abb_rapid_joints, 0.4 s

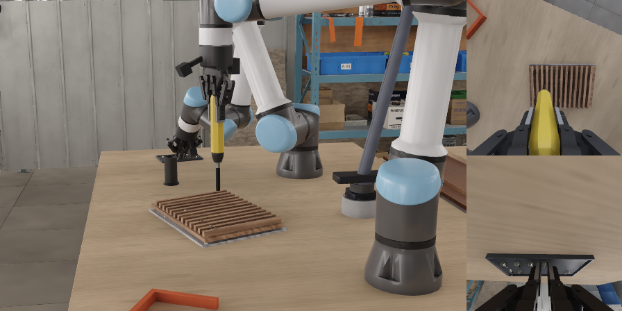R joints -38 24 148 204 112 31, 426 -655 29, 16 -60 -78, 97 25 1, 10. L joints 28 -6 103 97 90 49, 390 93 297, 0 0 -100, 36 -93 0, 29. Camera 569 1569 539, -14 -96 -23, -99 15 0
T_ROB_R: MoveAbsJ [-38.3,23.6,148.1,203.9,111.9,30.8], vmax, fine, tool0;
T_ROB_R: g_MoveTo 9.7;
T_ROB_L: MoveAbsJ [28.3,-6.1,103.3,97.4,90.5,49.5], vmax, fine, tool0;
T_ROB_L: g_MoveTo 28.7;

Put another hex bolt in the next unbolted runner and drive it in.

T_ROB_R: MoveAbsJ [-38.6,24.0,148.1,204.2,111.3,30.8], vmax, fine, tool0;
T_ROB_R: g_MoveTo 5.7;
T_ROB_L: MoveAbsJ [28.3,-6.1,103.1,97.2,90.5,49.5], vmax, fine, tool0;
T_ROB_L: g_MoveTo 19.4;
